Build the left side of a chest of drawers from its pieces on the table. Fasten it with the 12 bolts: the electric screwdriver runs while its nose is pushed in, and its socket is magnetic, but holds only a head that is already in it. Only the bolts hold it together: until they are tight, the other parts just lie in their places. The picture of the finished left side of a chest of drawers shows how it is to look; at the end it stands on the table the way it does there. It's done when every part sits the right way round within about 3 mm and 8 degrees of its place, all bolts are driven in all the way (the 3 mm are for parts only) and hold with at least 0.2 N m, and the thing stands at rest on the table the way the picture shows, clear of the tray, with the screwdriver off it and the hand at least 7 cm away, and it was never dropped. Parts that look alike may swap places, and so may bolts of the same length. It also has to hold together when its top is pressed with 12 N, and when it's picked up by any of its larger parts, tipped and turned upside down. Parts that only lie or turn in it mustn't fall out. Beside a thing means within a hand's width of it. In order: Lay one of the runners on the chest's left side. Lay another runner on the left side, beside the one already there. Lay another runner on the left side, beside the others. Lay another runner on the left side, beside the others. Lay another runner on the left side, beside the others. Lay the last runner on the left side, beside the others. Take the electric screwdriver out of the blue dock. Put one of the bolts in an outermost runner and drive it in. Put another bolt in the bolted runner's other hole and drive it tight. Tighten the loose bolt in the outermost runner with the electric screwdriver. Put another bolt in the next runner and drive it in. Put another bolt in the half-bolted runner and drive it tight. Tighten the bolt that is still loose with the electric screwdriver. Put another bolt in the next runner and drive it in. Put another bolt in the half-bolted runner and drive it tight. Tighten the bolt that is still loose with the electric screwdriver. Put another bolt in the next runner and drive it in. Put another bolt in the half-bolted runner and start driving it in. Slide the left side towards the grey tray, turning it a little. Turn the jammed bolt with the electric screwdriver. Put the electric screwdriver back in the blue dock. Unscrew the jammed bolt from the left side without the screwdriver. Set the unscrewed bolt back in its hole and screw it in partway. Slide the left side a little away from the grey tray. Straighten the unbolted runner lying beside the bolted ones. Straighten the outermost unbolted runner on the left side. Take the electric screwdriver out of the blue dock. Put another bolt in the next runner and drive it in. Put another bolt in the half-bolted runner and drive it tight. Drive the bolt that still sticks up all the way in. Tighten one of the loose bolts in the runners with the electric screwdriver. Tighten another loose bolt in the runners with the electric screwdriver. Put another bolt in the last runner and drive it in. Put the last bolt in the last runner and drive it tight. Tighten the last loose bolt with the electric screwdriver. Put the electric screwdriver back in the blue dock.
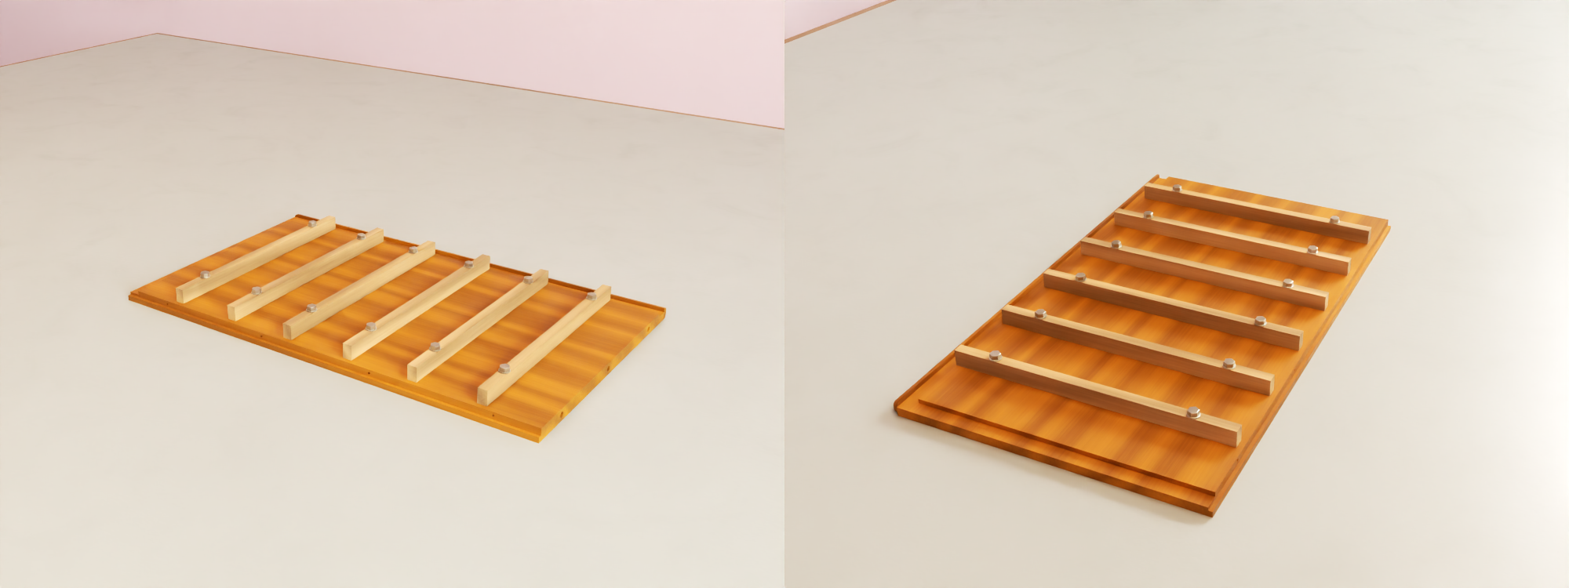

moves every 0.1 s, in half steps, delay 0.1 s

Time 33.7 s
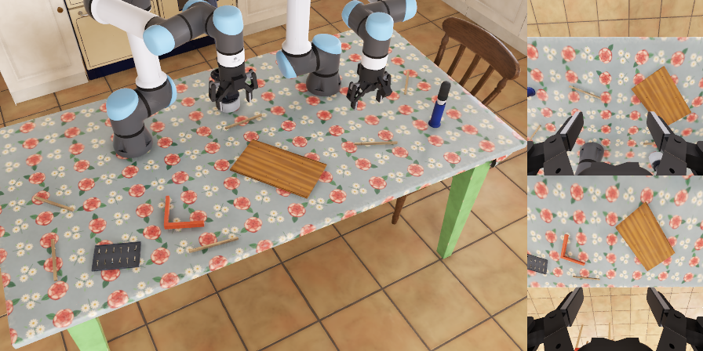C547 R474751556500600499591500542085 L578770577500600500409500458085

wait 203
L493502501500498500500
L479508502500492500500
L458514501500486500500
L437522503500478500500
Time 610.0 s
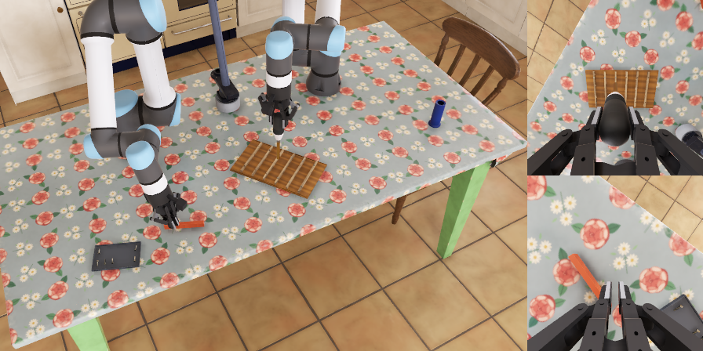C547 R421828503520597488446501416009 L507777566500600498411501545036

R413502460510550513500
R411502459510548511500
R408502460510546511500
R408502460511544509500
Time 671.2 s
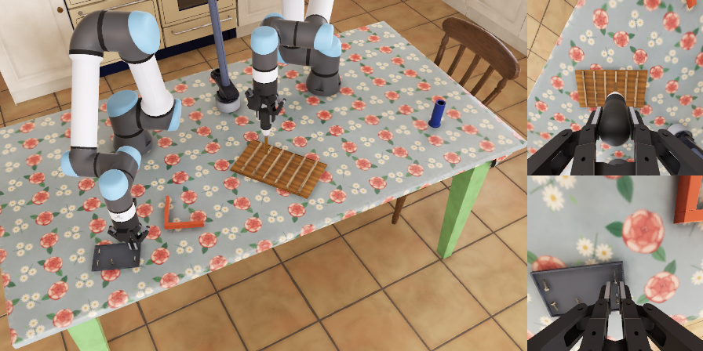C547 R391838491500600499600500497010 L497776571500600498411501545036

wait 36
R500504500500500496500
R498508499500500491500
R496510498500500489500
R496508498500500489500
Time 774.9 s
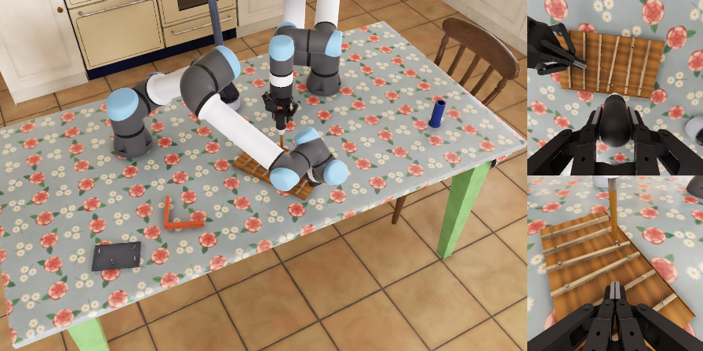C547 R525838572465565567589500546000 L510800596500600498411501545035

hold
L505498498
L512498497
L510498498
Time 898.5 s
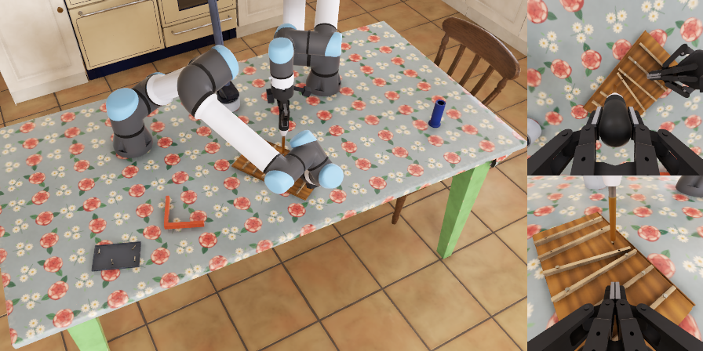C547 R525838571470564570592500539000 L512801596505600500512499401035

L501498498500604500500
L500498500500610500500
L500498500500610500500
L500498500500608500500
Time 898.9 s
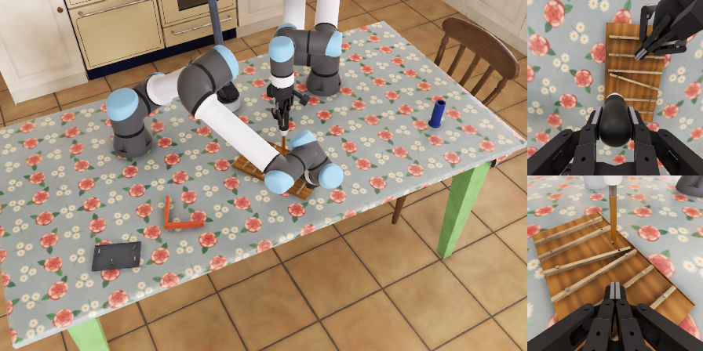C547 R525838571470564570592500539000 L513801597504600497442500418035

L500498500500608500500
L501498498500610500500
L498498499500610500500
L497498501500610500500
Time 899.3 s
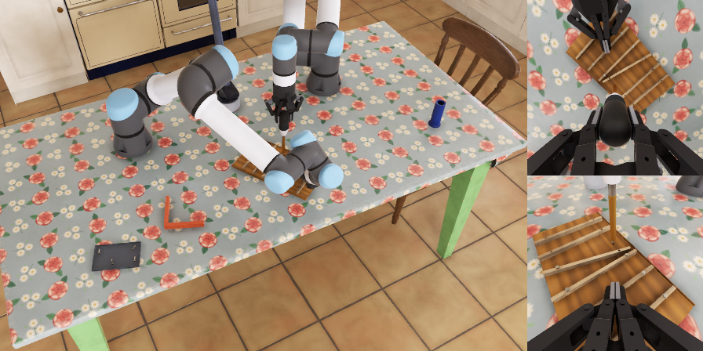C547 R525838571470564570592500539000 L513801596500600495401500487035

L500498500500610500500
L500498500500610500500
L500498500500610500500
L500498500500608500500
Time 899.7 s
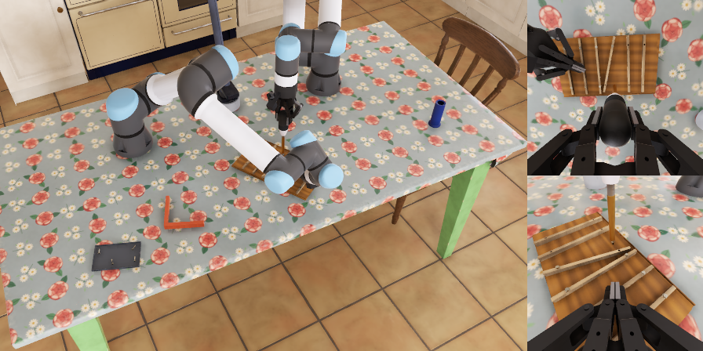C547 R525838571470564570592500539000 L513801597496600496424500565035

L500500500500608500500
L500500500500610500500
L500498500500610500500
L500498500500610500500
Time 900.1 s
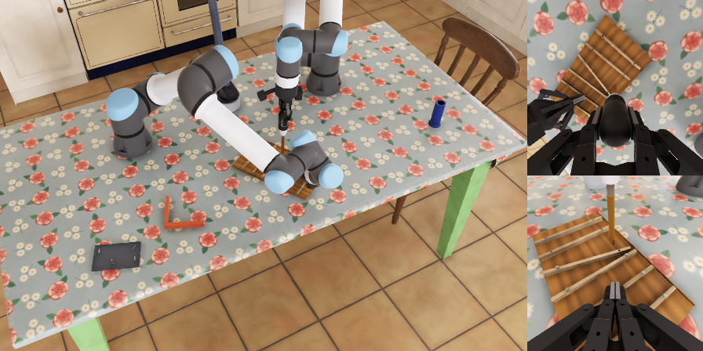C547 R525838571470564570592500539000 L513801596495600500497500600035

L500498500500610500500
L499498502500604500500
L500500500500568500500
L501502498500524500500
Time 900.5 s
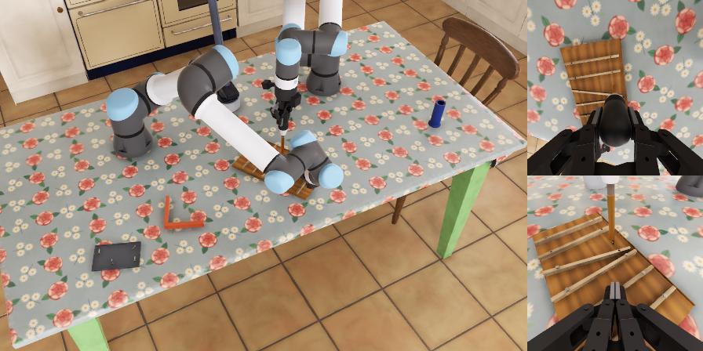C547 R525838571470564570592500539000 L513801596496600504572500570035

L500502500500504500500
hold
hold
hold
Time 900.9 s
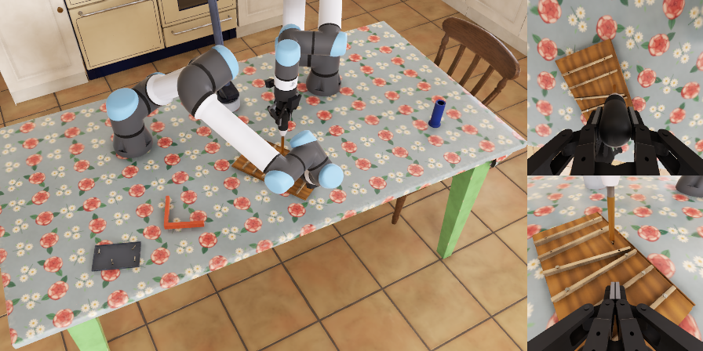C547 R525838571470564570592500539000 L513801596497600504579500561035

hold
hold
hold
L501500498
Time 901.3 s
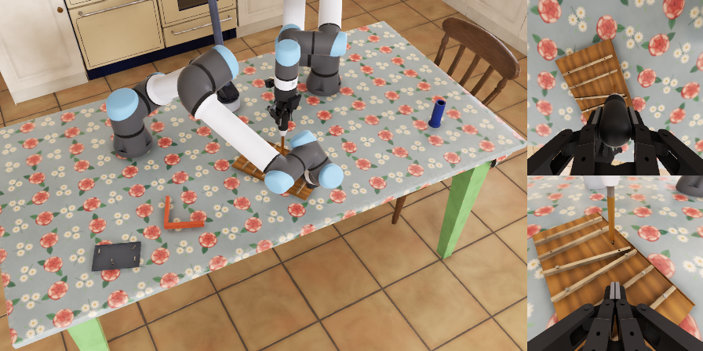C547 R525838571470564570592500539000 L513801596497600504579500562035

L501502498
L501504498
L500504500500494500500
L500504500500478500500
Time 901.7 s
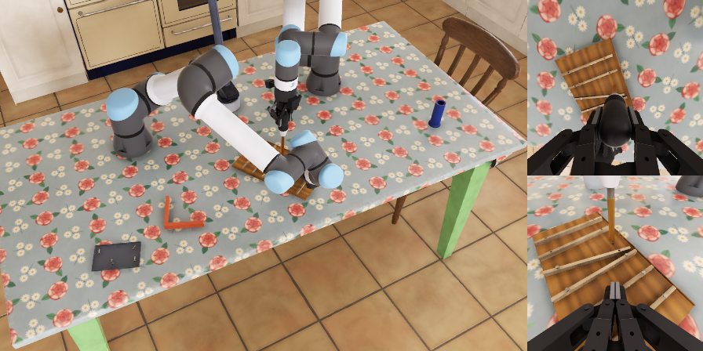C547 R525838571470564570592500539000 L513801596497600504579500562035

L500502500500466500500
L500500500500464500500
L499502502500462500500
L500500500500462500500
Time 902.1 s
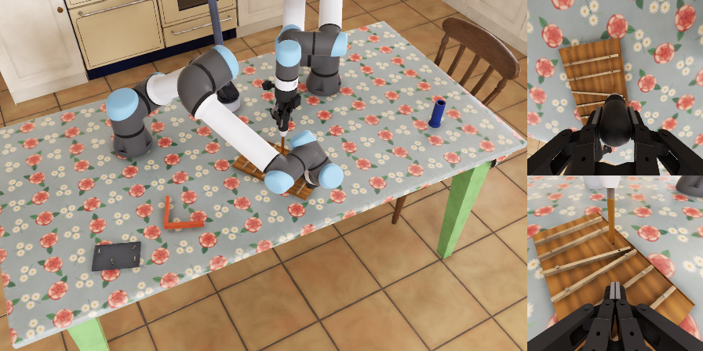C547 R525838571470564570592500539000 L513801596496600503564500577035

L500500500500462500500
L500502500500462500500
L499500502500464500500
L500500500500464500500
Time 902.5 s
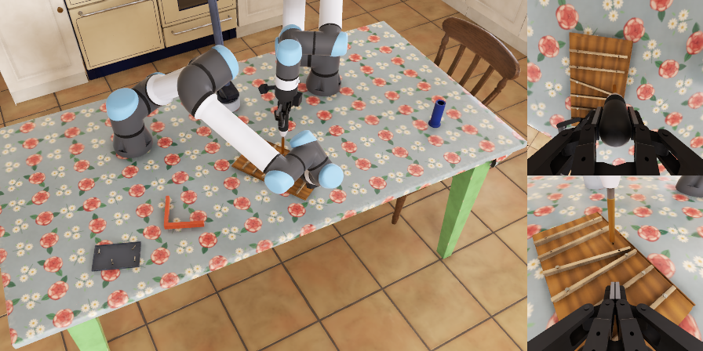C547 R525838571470564570592500539000 L513801596496600502539500592035

L500500500500462500500
L500500500500462500500
L500500500500464500500
L498500499500464500500
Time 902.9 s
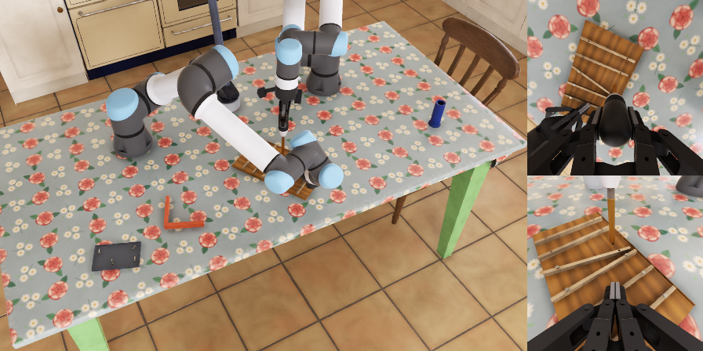C547 R525838571470564570592500539000 L513801596495600501511500599035

L498500499500464500500
L500500500500464500500
L500500500499462502500
L500500500499462502500
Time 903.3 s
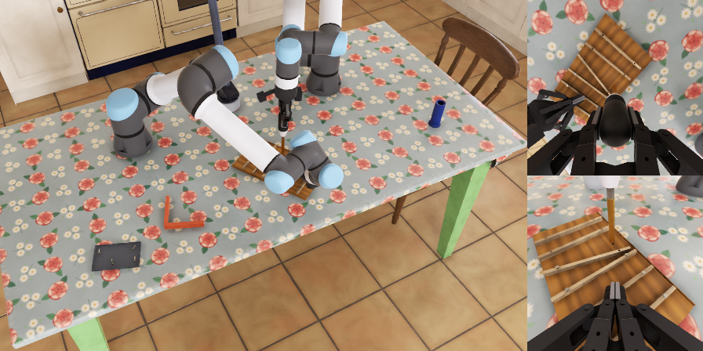C547 R525838571470564570592500539000 L513801596495600499483500599035

L500500500500464500500
L500500500500464500500
L500502500500464500500
L500500500500464500500
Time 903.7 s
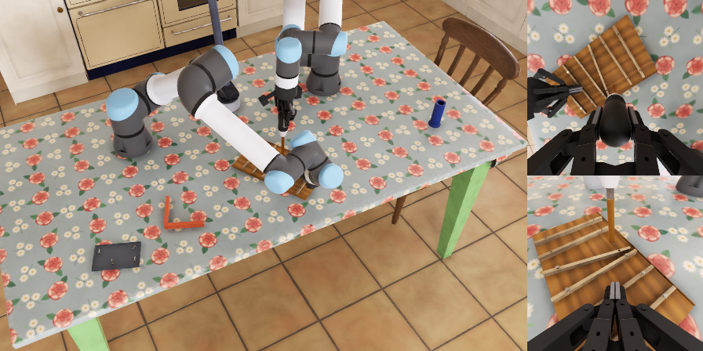C547 R525838571470564570592500539000 L513801596495600498456500590035

L500500500500464500500
L500500500500462500500
L501500498500462500500
L501500498500464500500
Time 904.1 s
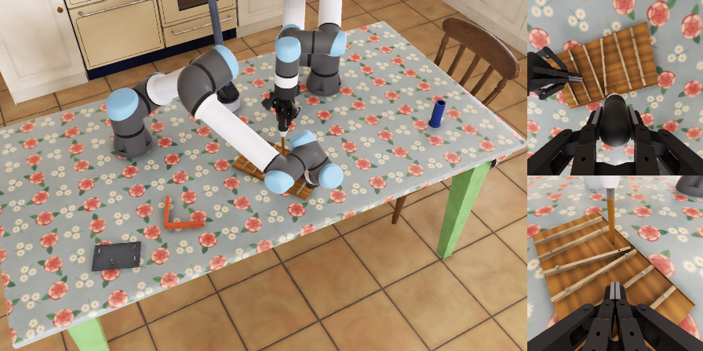C547 R525838571470564570592500539000 L513801596496600496432500574035

L500500500500464500500
L500500500500464500500
L500500500499462502500
L500500500499462502500
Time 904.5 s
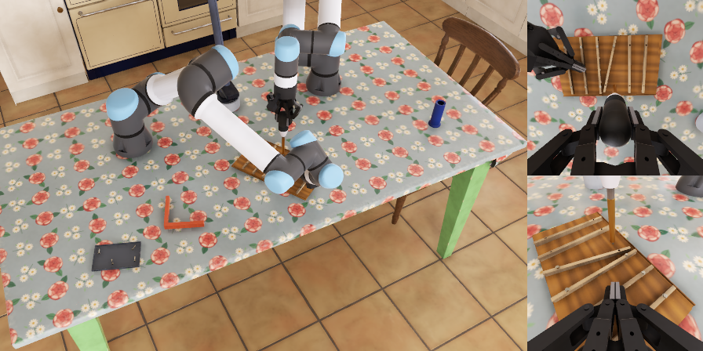C547 R525838571470564570592500539000 L513801596498600496415500552035

L500500500500464500500
L500502500500464500500
L500500500500464500500
L500500500500464500500
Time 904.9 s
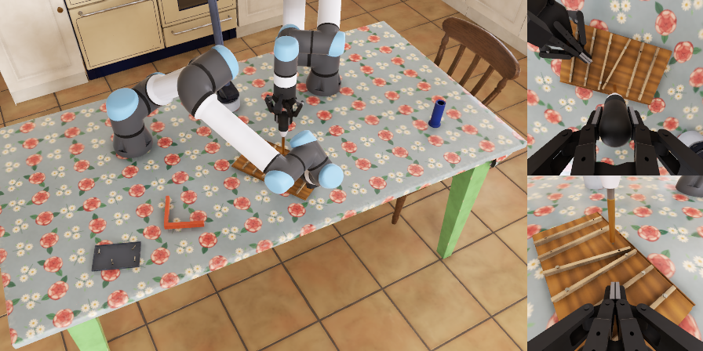C547 R525838571470564570592500539000 L513801596498600495403500525035

L500500500500464500500
L500500500500462500500
L500500500500462500500
L500500500500464500500
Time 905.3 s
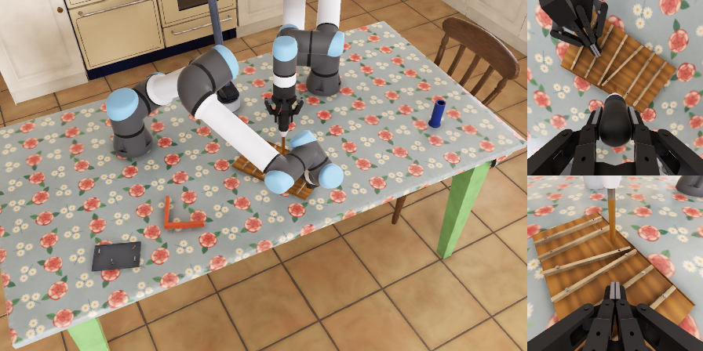C547 R525838571470564570592500539000 L513801596500600495400500497035

L500500500500464500500
L500500500500462500500
L500500500500462500500
L500500500500464500500
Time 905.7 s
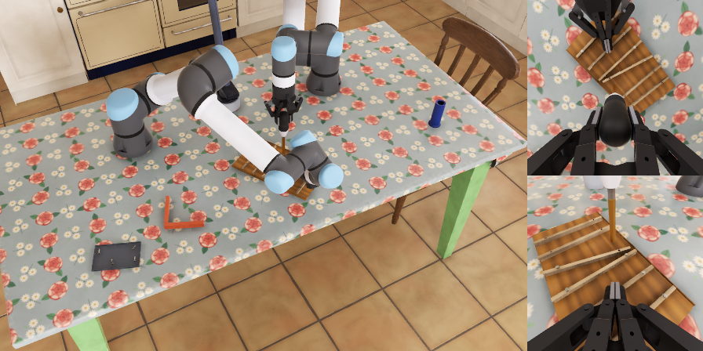C547 R525838571470564570592500539000 L512802596501600495405500469035

L502500501500464500500
L502500501500464500500
L500500500500462500500
L500500500500462500500
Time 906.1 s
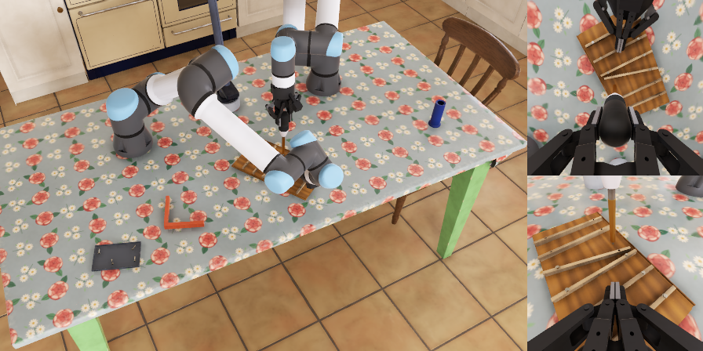C547 R525838571470564570592500539000 L513802596502600495417499444035

L500500500500464500500
L500500500500464500500
L500500500500464500500
L500500500500464500500
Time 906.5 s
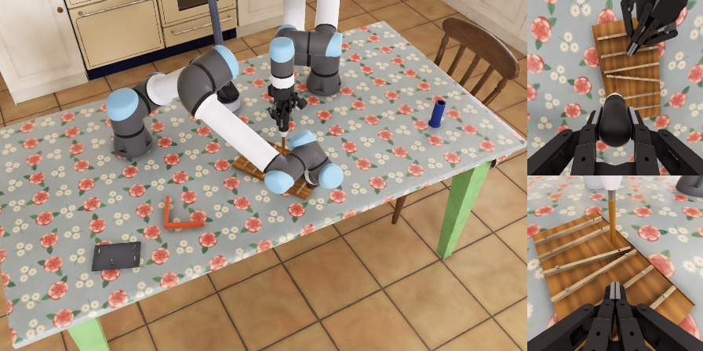C547 R525838571470564570592500539000 L512802596503600496437499423035

L500500500502462501500
L500500500502462501500
L500502500500464500500
L500500500500464500500
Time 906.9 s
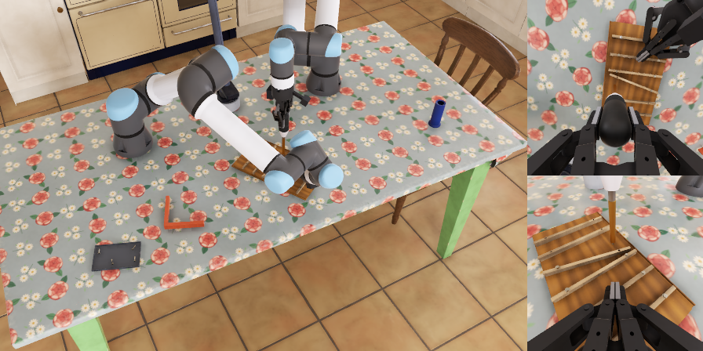C547 R525838571470564570592500539000 L512802596504600497461499408035

L500500500502462501500
L500500500500462500500
L499502502500464500500
L500502500502464501500
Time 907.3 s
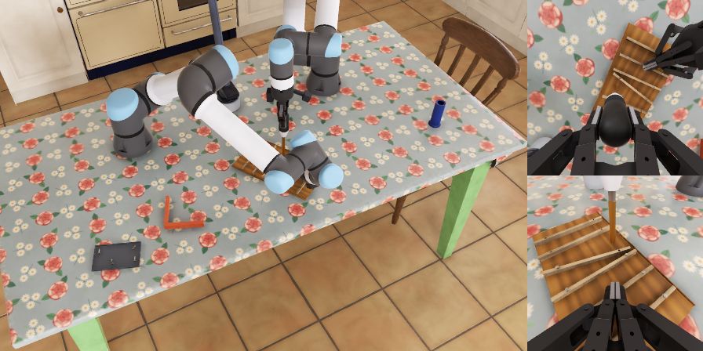C547 R525838571470564570592500539000 L512802596505600498489499401035

L500500500502464501500
L500500500502462501500
L499500502500462500500
L499500502500464500500
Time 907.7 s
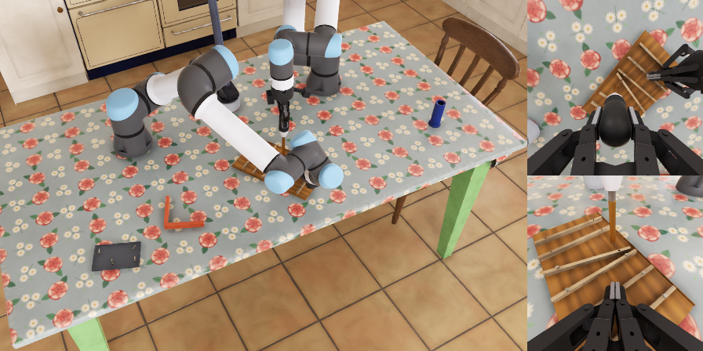C547 R525838571470564570592500539000 L512802596505600500517499401035

L500502500502464501500
L500500500502462501500
L499500502502464501500
L499500502502464501500
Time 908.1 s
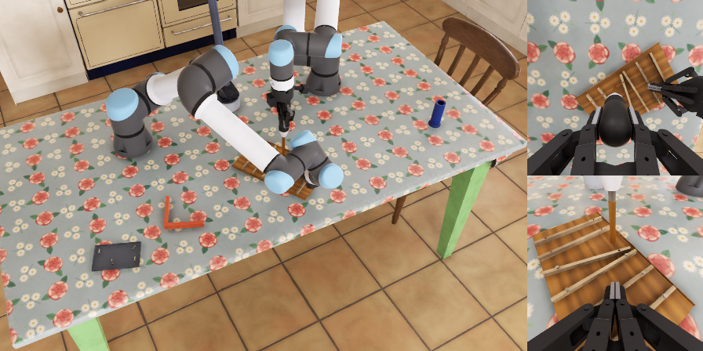C547 R525838571470565570592500539000 L512802596505600501545499410035

L500500500502462501500
L500500500502462501500
L500500500502464501500
L499500502502464501500
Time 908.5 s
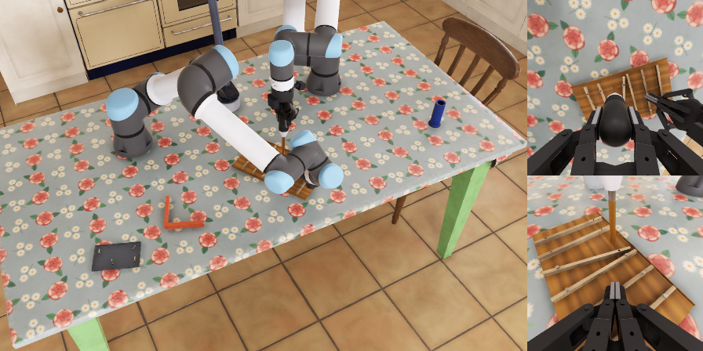C547 R525838571470564570592500539000 L512802596504600502568499427035

L499500502502462501500
L499500502501464503500
L500500500501472503500
L500500500502484501500
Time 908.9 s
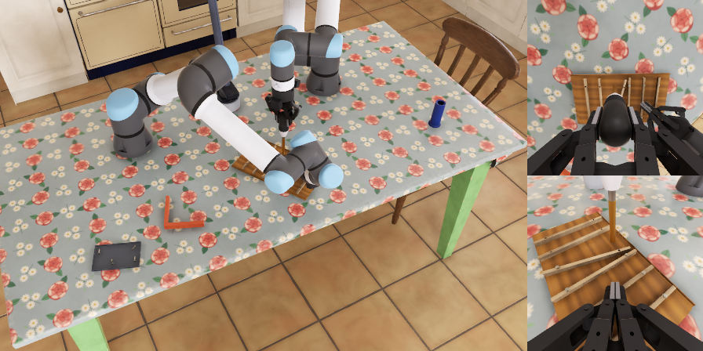C547 R525838571470564570592500539000 L513802596503600503586499449035

hold
hold
hold
hold
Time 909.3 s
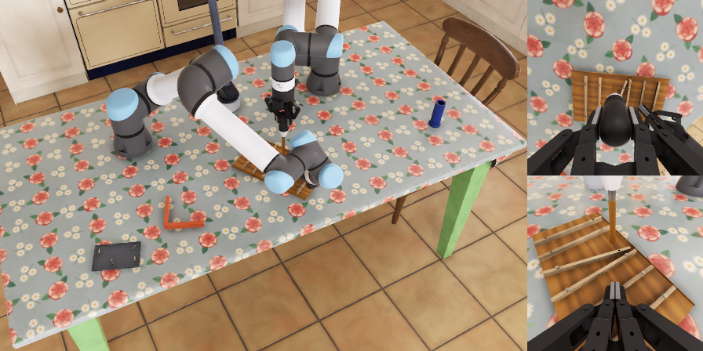C547 R525838571470564570592500539000 L513802596503600503589499455035

hold
hold
hold
hold
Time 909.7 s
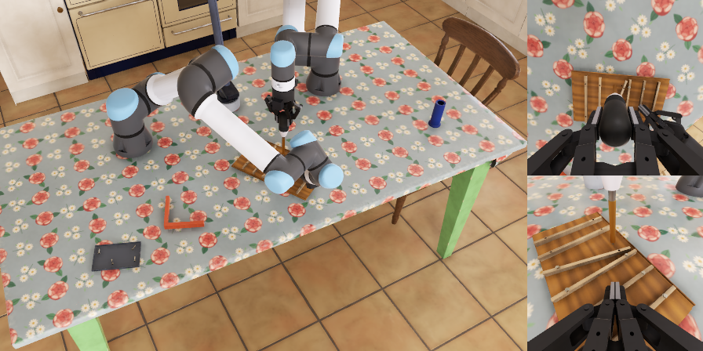C547 R525838571470564570592500539000 L513802596503600503589499455035

hold
hold
hold
hold
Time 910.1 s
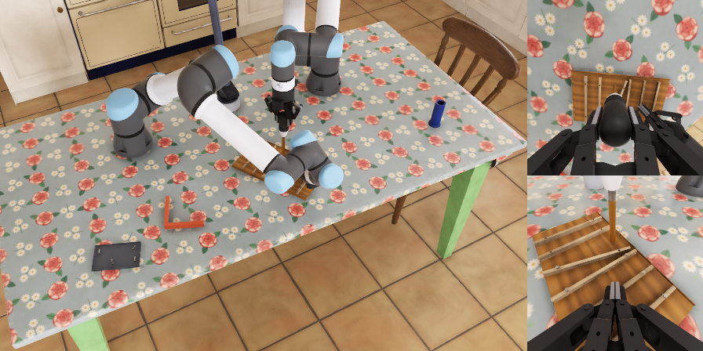C547 R525838571470564570592500539000 L513802596503600503589499455035

hold
hold
hold
hold
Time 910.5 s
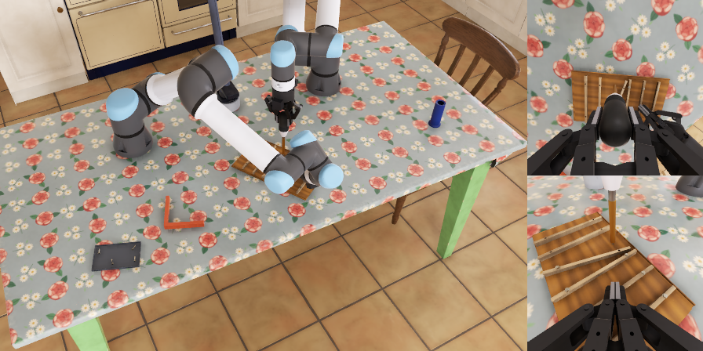C547 R525838571470565570592500539000 L513802596503600503589499455035

hold
hold
hold
hold
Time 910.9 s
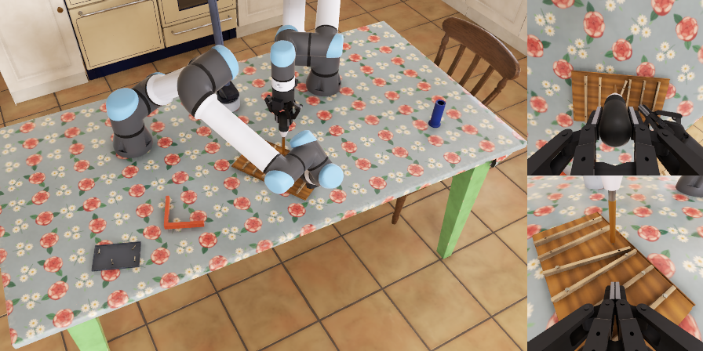C547 R525838571470565570592500539000 L513802596503600503589499455035

hold
hold
hold
hold
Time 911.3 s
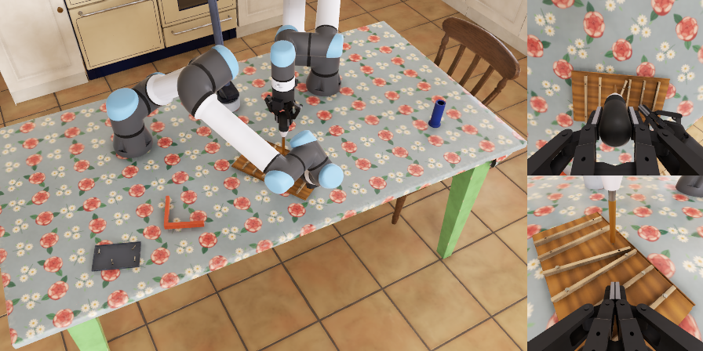C547 R525838571470565570592500539000 L513802596503600503589499455035

hold
hold
hold
hold
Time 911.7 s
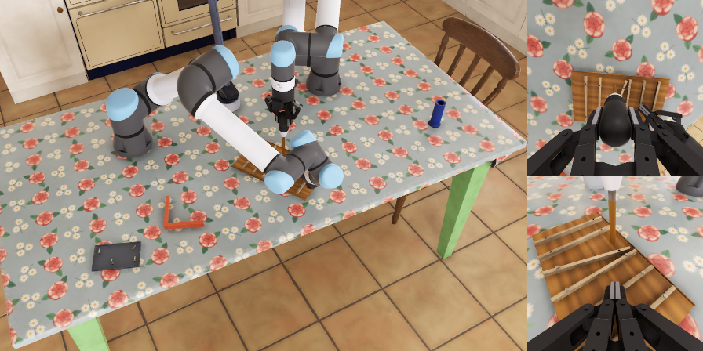C547 R525838571470564570592500539000 L513802596503600503589499455035

hold
hold
hold
hold
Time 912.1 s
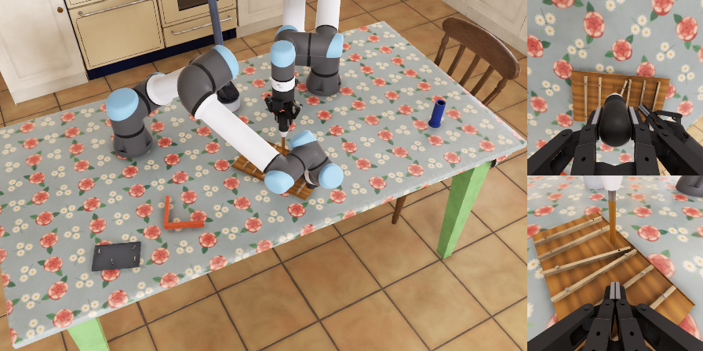C547 R525838571470564570592500539000 L513802596503600503589499455035

hold
hold
hold
hold
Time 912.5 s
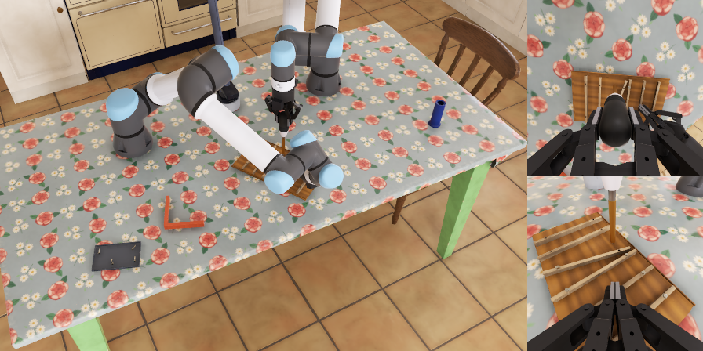C547 R525838571470565570592500539000 L513802596503600503589499455035

hold
hold
hold
hold
